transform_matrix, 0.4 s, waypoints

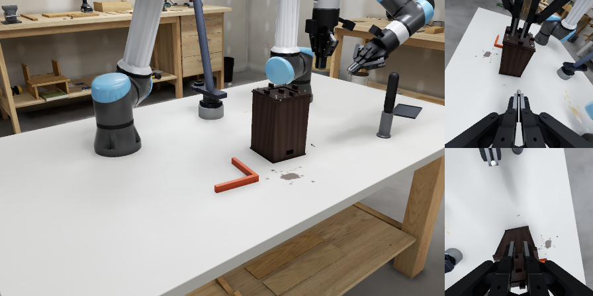R 443 89 284, 0 0 -100, 94 -34 0, 13. L 455 248 242, -28 -76 -59, -95 13 28, 2. Camera 1212 -871 544, -72 55 -42, 61 79 0
right matrix: 0.343 0.939 -0.002 0.443 0.939 -0.343 0.002 0.089 0.001 -0.003 -1.000 0.284; gripper: 0.013
left matrix: 0.139 -0.951 -0.276 0.455 -0.643 0.125 -0.756 0.248 0.753 0.283 -0.594 0.242; gripper: 0.002

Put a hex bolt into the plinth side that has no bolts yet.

right matrix: 0.344 0.939 -0.002 0.443 0.939 -0.344 0.003 0.089 0.002 -0.003 -1.000 0.284
left matrix: -0.100 -0.948 -0.301 0.461 -0.440 0.314 -0.841 0.154 0.892 0.049 -0.449 0.241; gripper: 0.000
